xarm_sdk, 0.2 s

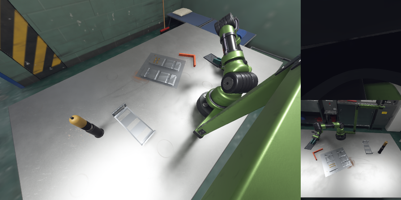R 196 -384 27, 87 -37 -33, 39 92 0, 26. Camera 31 455 531, 39 -35 -85, -66 -75 0
arm.set_servo_cartesian([196.0, -384.0, 26.9, -179.7, 70.8, 157.5])
arm.set_gripper_position(234)

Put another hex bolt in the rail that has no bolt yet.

arm.set_servo_cartesian([195.6, -384.4, 21.6, -179.8, 70.8, 157.4])
arm.set_gripper_position(161)
